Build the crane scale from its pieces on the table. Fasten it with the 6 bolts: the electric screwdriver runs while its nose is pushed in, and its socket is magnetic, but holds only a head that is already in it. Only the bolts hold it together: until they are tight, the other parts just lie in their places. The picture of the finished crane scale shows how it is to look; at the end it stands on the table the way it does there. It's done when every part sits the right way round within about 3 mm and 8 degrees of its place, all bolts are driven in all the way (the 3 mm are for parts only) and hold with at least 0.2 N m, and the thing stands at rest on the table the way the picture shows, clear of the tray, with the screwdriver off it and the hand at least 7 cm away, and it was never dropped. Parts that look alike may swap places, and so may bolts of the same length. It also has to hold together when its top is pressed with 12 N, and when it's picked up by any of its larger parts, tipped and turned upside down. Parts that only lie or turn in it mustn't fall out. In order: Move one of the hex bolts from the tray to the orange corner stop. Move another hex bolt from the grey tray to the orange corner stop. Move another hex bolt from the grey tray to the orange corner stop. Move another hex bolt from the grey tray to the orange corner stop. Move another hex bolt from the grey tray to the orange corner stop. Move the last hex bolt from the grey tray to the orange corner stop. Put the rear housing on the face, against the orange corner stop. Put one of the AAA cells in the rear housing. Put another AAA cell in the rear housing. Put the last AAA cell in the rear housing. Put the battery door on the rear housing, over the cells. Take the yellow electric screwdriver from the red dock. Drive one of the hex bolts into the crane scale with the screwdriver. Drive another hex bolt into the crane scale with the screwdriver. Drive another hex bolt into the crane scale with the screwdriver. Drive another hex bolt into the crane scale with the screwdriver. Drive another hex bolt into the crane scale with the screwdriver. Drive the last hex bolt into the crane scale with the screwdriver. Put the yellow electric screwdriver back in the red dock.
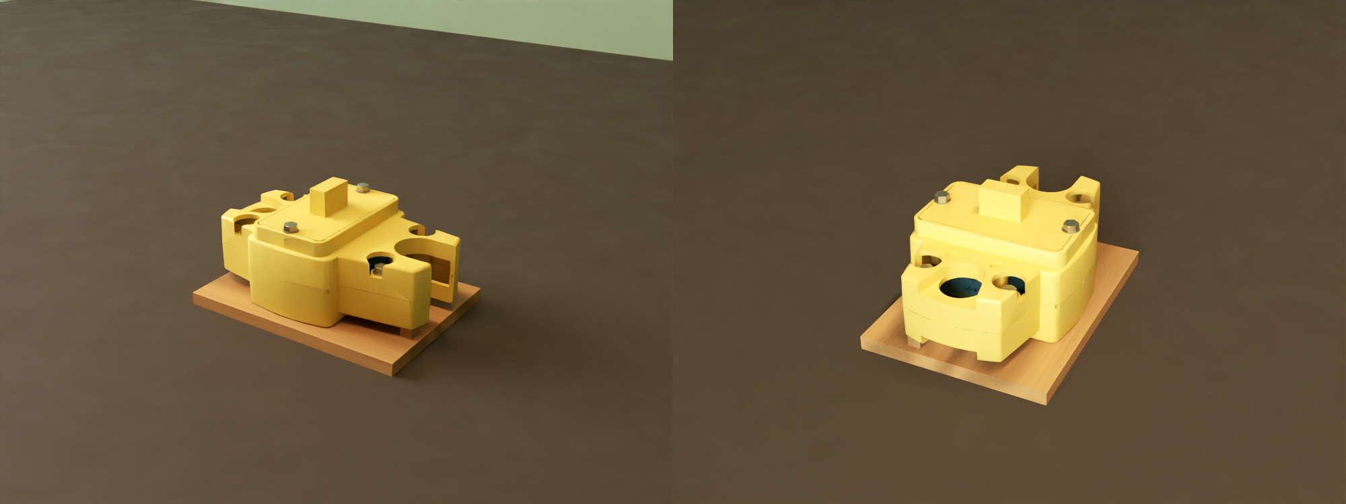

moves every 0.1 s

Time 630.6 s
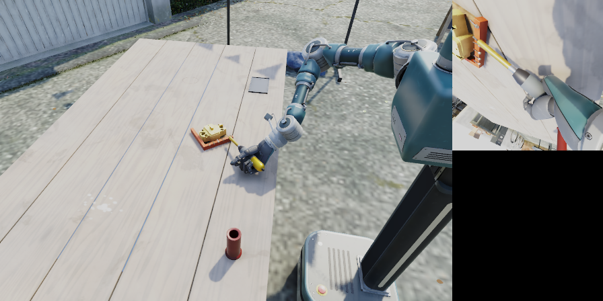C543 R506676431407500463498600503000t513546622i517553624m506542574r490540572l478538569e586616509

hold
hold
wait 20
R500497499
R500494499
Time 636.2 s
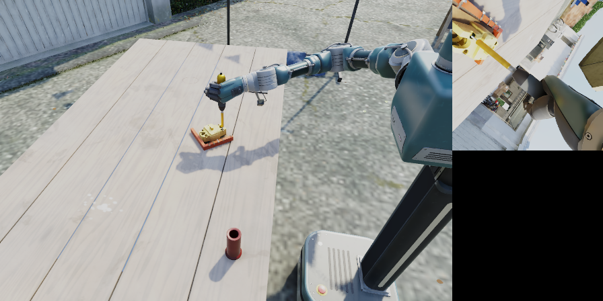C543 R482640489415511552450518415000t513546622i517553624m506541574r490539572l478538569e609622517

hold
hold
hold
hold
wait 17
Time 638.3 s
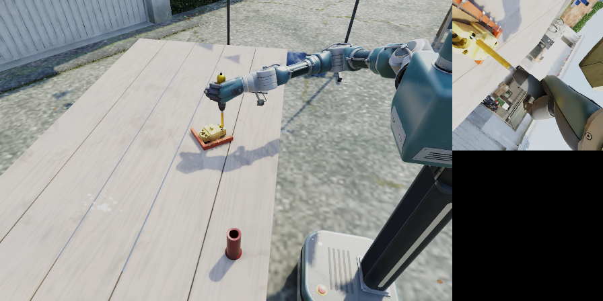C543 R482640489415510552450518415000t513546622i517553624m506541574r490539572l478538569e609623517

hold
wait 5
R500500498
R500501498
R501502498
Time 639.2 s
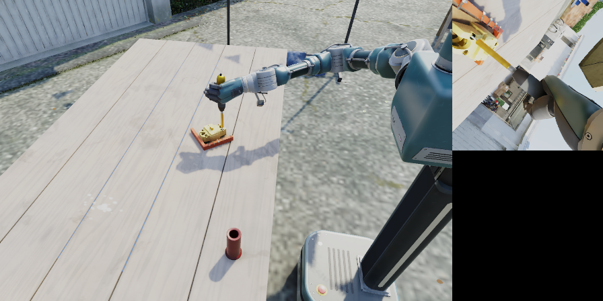C543 R482641489415510552450518415000t513546622i517553624m506541574r490539572l478538569e609623517

R501501498
R501501498
R501501498
R501502499
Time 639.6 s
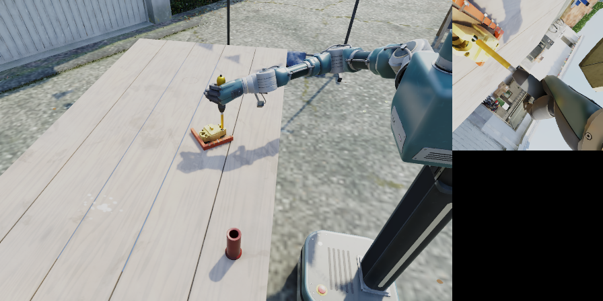C543 R482642489415510552450518415000t513546622i517553624m506541574r490539572l478538569e609624517

R501501499
R501501499
Rm500500496
hold
hold
R501501499
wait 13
R501499499
R501497500
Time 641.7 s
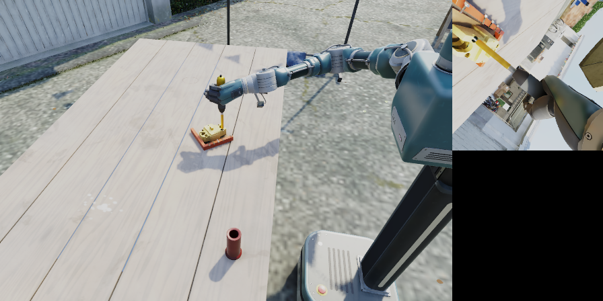C543 R482642489416511552450518415000t513546622i517553624m506541574r490539572l478538569e609624517

R500496499
hold
R500497498
R501499498
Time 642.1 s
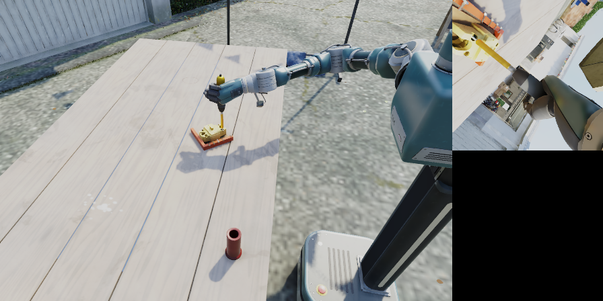C543 R482642489415511552450518415000t513546622i517553624m506541574r490539571l478538569e609623517

R501500498
R501500499
R501500499
R501501499
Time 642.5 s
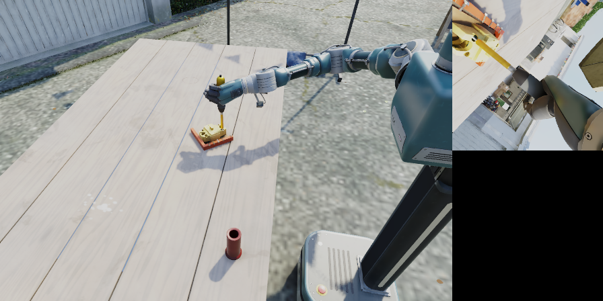C543 R482642489415510552450518415000t513546622i517553624m506541574r490539571l478538569e609624517

hold
R500500499
hold
hold
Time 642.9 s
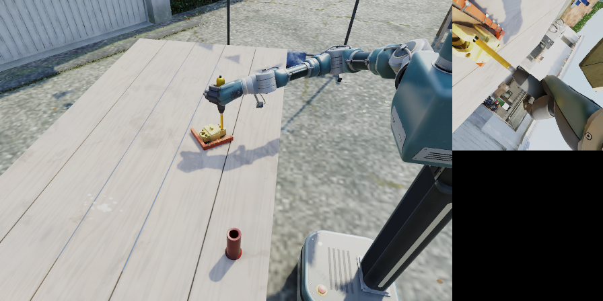C543 R481643489415511552450518415000t513546622i517553624m506541574r490539571l478538569e609624516

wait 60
R502500498
R502501498
R502503498
R501505499
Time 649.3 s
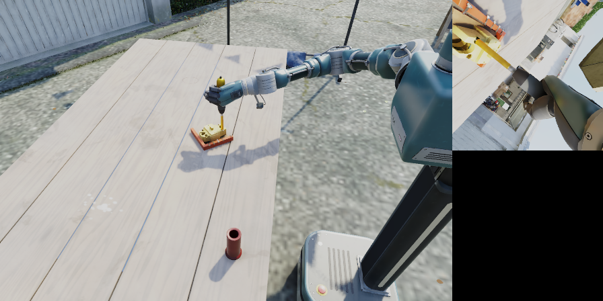C543 R482644489415510552450518415000t513546622i517553624m506541574r490539571l478538569e609625516

R501506499
R501505499
R501506498
R501507498
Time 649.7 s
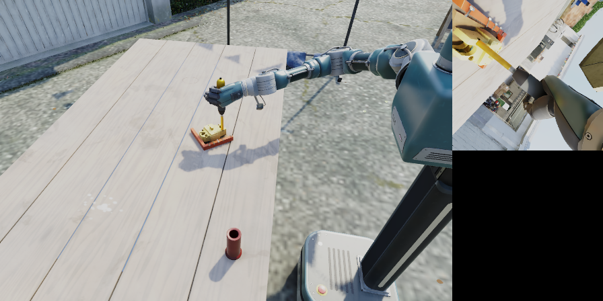C543 R482645489415511552450517415000t513546622i517553624m506541574r490539571l478538569e609626516

R501508498
R501508499
R501508499
Rm501500496
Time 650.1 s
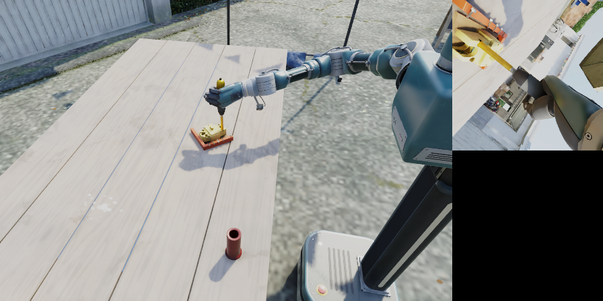C543 R482646489416512552450517415000t513546622i517553624m506541574r490539571l478538569e609626516

R501508499
R501509499
R502510498
R502510498
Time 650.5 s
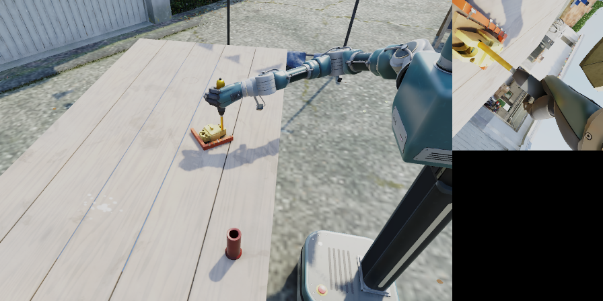C543 R482646489416512552450517415000t513546622i517553624m506541574r490539571l477538569e609626516

R501511498
R501511499
hold
R502511498
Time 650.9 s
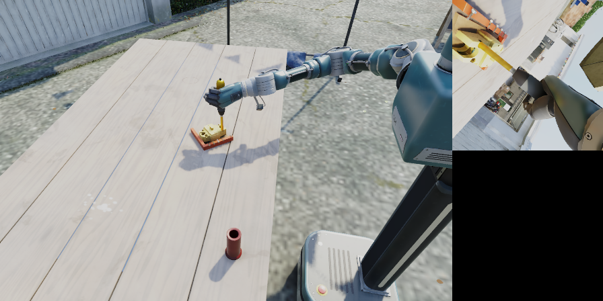C543 R482646489416512552450517415000t513546622i517553624m506541574r490539571l477538569e609626516

R502512498
hold
R501512498
hold
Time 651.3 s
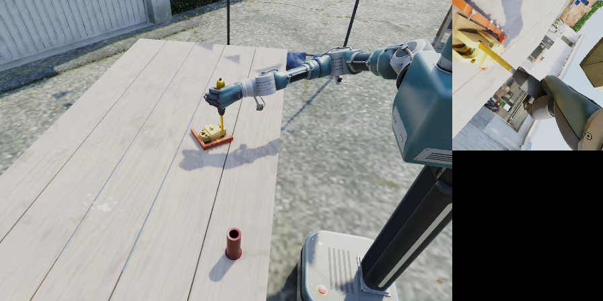C543 R482646489416513552450517415000t513546622i517553624m506541574r490539571l477537569e609626516

hold
hold
hold
hold
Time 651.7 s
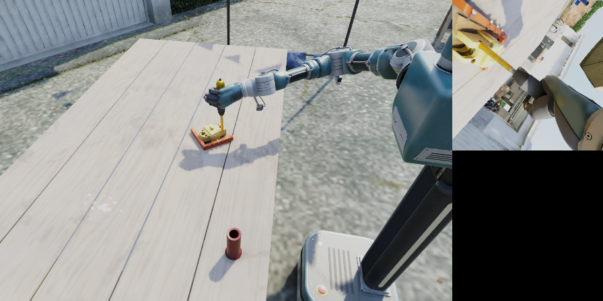C543 R481646489416513552450517415000t513546622i517553624m506541574r490539571l477537569e608626516

hold
hold
hold
hold
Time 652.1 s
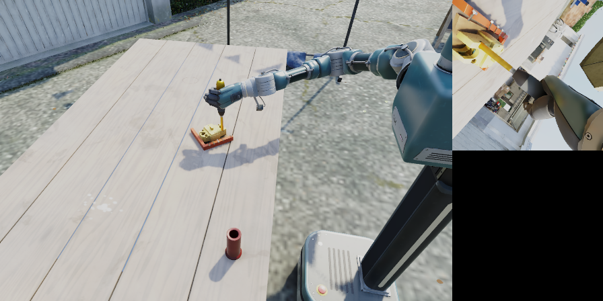C543 R481647489416513552450517415000t513546622i517553624m506541574r490539571l477537569e609626516

hold
hold
hold
hold
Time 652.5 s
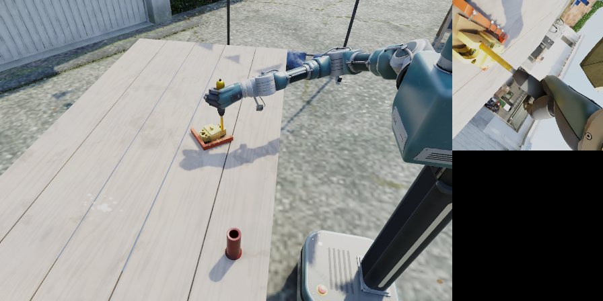C543 R481647489416513552450517415000t513546622i517553624m506541574r490539571l477537569e609626516

hold
hold
hold
hold
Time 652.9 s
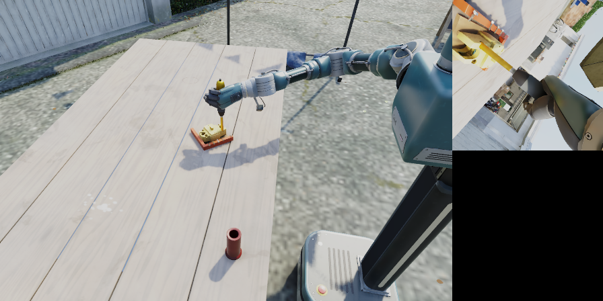C543 R481647489416512552450517415000t513546622i517553624m506541574r490539571l477537569e609626515

hold
hold
hold
hold
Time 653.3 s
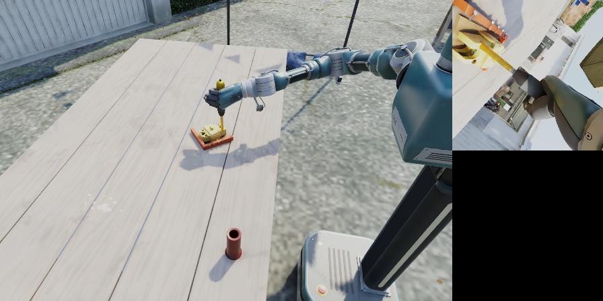C543 R481647489416512552450517415000t513546622i517553624m506541574r490539571l477538569e609626515

hold
hold
hold
hold
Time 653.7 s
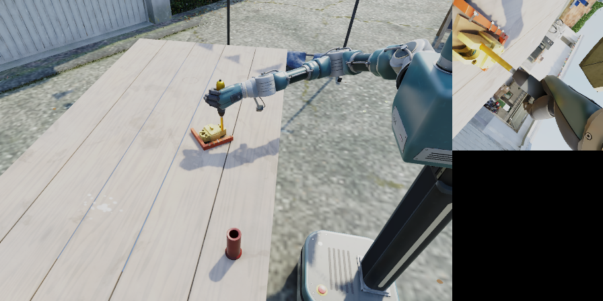C543 R481647489415512552450517415000t513546622i517553624m506541574r490540572l477538569e609626515

Rm500499496
hold
hold
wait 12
R499510497502500499500
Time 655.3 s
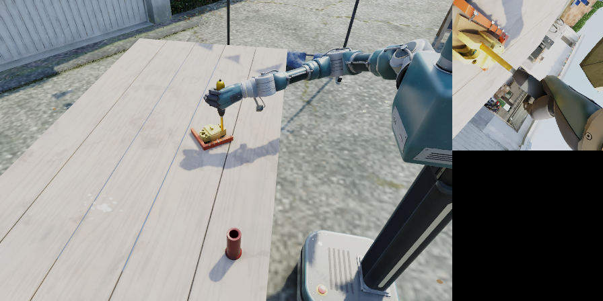C543 R481647489416512552450517415000t513546622i517553624m506541574r490540572l477538569e609627515

R496513495503500497500
R492515493505500494500
R490516492506500491500
R489516493507500490500
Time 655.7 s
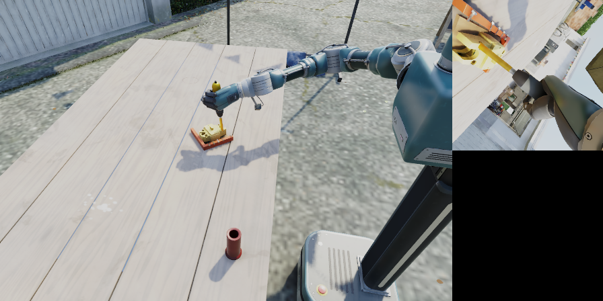C543 R478648487417517553452524416000t513546622i517553624m506540574r490540572l477538569e603622515

R490516494506500490500
R492515495506500492500
R495514497505500494500
R498513498
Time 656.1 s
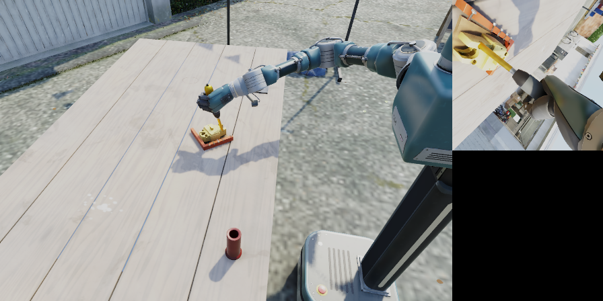C543 R475650486419524553456535417000t513546622i517553624m506540574r490539571l477537569e595616515

hold
R500512499
hold
hold
